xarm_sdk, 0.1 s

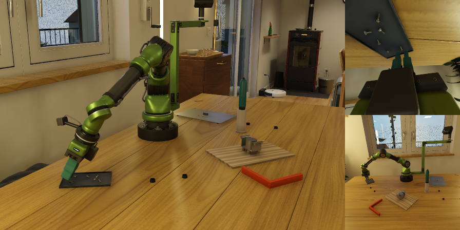R -11 -533 794, -45 -16 -88, 33 -95 0, 10. Camera 716 -1305 1244, -43 87 -26, 90 45 1
arm.set_servo_cartesian([-10.7, -533.4, 793.6, 179.9, 28.2, 19.0])
arm.set_gripper_position(90)

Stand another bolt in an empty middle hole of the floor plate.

arm.set_servo_cartesian([-11.6, -533.9, 786.6, 179.9, 28.1, 19.0])
